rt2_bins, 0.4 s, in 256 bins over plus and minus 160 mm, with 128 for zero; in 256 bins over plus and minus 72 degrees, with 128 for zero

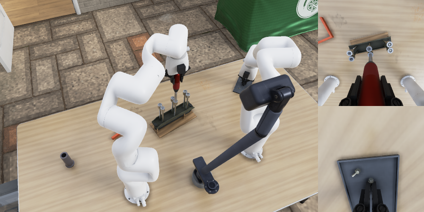R 484 -551 29, -2 3 -100, -80 -60 0, 3. L 375 -6 382, -1 -1 -100, 0 -100 1, 34. Camera -383 346 1256, 57 -19 -80, -35 -94 -2

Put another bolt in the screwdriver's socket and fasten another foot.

0 130 140 147 128 128 133 255 134 127 159 128 128 128 255
